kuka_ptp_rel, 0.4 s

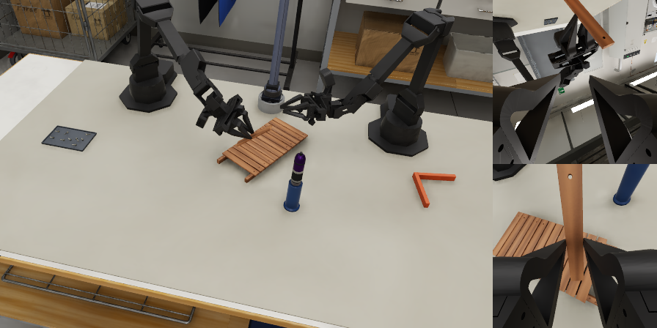R joints 48 17 100 50 39 -68, 334 -20 122, -1 71 -71, 99 -8 -10, 20. L joints 55 0 141 161 53 -4, 273 74 196, 34 -94 1, 91 33 26, 36. Camera 1261 138 887, -72 -12 -69, -21 98 4

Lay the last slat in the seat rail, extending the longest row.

R: PTP_REL {A1 1.91, A2 2.16, A3 -6.70, A4 -23.12, A5 5.60, A6 27.89}
R: GRIP(15.1)
